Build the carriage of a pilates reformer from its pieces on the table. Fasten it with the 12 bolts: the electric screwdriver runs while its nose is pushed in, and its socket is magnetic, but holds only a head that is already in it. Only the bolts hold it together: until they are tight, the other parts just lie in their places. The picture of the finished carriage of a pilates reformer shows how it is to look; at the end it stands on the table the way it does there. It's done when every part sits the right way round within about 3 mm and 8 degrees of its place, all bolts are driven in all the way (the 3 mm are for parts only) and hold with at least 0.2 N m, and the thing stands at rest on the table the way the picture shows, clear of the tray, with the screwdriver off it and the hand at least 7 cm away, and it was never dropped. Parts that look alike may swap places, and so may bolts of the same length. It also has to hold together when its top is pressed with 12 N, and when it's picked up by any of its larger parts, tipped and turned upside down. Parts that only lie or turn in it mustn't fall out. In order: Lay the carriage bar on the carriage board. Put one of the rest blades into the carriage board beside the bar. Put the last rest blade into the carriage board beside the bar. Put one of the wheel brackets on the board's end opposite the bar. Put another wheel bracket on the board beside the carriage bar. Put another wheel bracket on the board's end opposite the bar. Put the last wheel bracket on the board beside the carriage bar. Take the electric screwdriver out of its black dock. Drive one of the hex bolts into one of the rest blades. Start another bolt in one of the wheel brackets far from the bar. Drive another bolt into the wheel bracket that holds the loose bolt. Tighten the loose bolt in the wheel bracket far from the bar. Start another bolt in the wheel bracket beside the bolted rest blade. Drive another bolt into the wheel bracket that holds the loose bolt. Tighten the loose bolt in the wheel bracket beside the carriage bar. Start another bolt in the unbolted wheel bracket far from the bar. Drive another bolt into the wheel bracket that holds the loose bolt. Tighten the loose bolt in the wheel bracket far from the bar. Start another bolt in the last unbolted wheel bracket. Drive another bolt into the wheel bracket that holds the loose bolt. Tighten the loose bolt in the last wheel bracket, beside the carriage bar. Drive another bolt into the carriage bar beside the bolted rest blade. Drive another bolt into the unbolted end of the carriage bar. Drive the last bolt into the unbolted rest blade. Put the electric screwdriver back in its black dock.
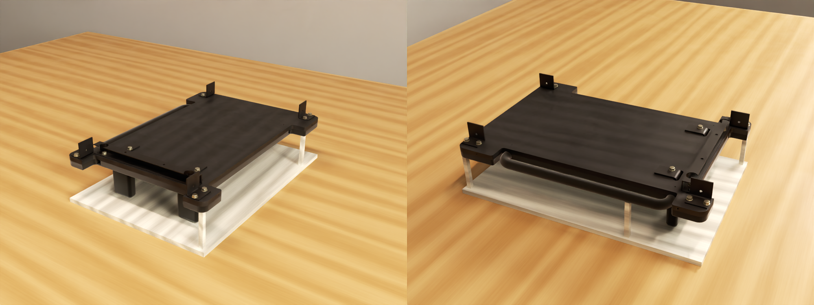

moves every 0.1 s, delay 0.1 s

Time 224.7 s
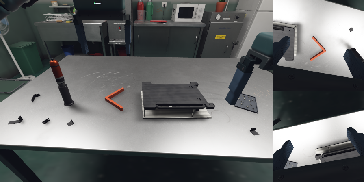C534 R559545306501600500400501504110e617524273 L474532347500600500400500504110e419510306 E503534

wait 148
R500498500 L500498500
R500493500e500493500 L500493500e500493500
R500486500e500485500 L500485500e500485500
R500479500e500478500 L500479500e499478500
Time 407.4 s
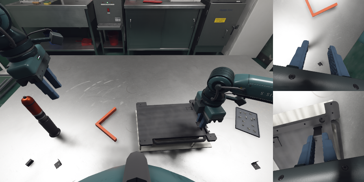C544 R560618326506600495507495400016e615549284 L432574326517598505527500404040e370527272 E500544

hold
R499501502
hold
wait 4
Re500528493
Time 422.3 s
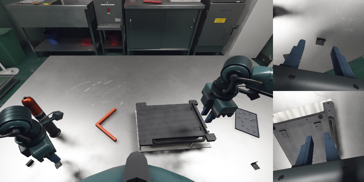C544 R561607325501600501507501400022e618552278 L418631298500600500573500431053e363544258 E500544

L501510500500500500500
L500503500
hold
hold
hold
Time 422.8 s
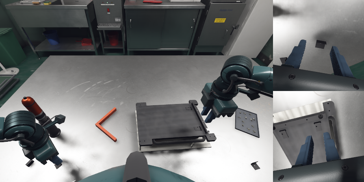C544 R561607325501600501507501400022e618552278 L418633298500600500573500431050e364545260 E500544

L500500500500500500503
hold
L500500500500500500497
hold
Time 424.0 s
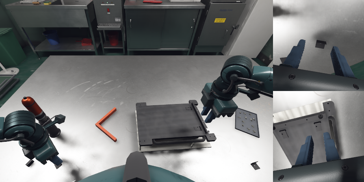C544 R561607325501600501507501400022e618552278 L418633298500600500573500431053e364545260 E500544

hold
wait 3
L500500500500500500503
hold
L500500500500500500497
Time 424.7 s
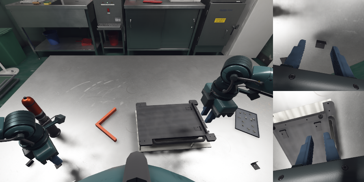C544 R561607325501600501507501400022e618552278 L418633298500600500573500431053e364545260 E500544

hold
hold
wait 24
L501503499500500500497
L503511498500499500500
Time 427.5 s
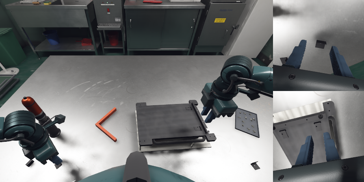C544 R561607325501600501507501400022e618552278 L418633298500600500573500431049e364545260 E500544

L504516498500498500497
L503517498
L503515498501499500497
L501513499
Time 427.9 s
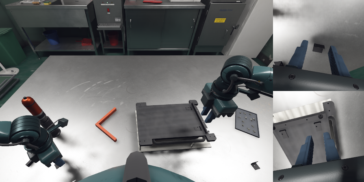C544 R561607325501600501507501400022e618552278 L420640297500600500574500433039e365547263 E500544

L500509500500500500497
L500505500
hold
hold
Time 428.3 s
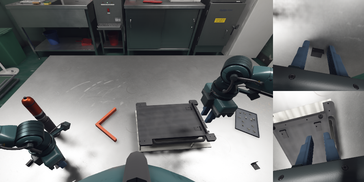C544 R561607325501600501507501400022e618552278 L420643297500600500574500433036e366548264 E500544

L500500500500500500497
hold
L500500500500500500497
hold
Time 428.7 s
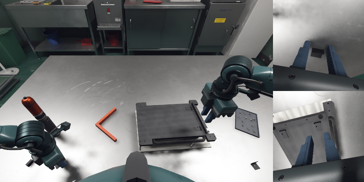C544 R561607325501600501507501400022e618552278 L420643297500600500574500433030e366548264 E500544

L500500500500500500497
hold
L500500500500500500497
hold
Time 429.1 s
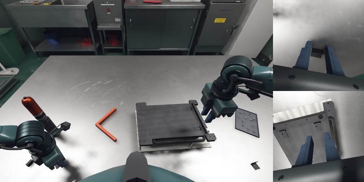C544 R561607325501600501507501400022e618552278 L420643297500600500574500433024e366548265 E500544

L500500500500500500497
hold
L500500500500500500497
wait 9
R500500500500499500505 L500498500
R496497500500493502500 L500489500
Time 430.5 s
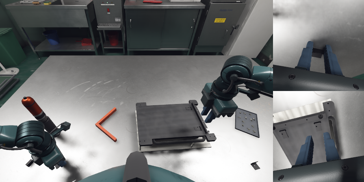C544 R561607325501600501508501400027e618552278 L420643297500600500574500433023e366548264 E500544

R492494500499485505500 L501480501500499500500
R487491500499477508500 L506473502498495500500
R484488500499471511500 L512470504495490500500
R482487500501469512500 L524474507491481500500
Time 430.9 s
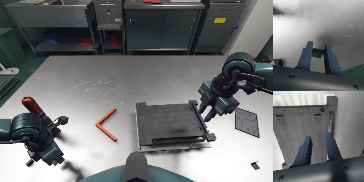C544 R556603325490599498539502408027e618552278 L422632298501600497579498439023e365546264 E500544

R482486500502468512504 L536479509487472500500
R482487500503468513500 L541482509485468500500e523497545
R482487500505468514503e500500501 L542482510485467501500
R482486499507468514500 L543480511484467502500
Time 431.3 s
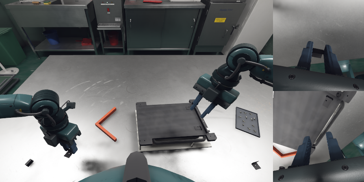C544 R547596325473596493576517437033e618551279 L439622302506597478598490481023e374542282 E500544

R482485499509469514503 L544480512484468502500
R482487500509470514500 L544481512484468502500
R482486501510471515500 L545479513483468503500
R483487500512471515500 L545479512481469503500
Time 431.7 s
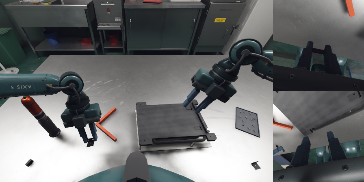C544 R539591325457590490589540479036e617553280 L459613307517590460595496531023e386543295 E500544

R483487499514472515505 L545479511480469503500
R482486500515473516500 L544478512479470504500
R481486500516473516500 L544478514478472504500
R482485500518474516500 L546477514476473504500
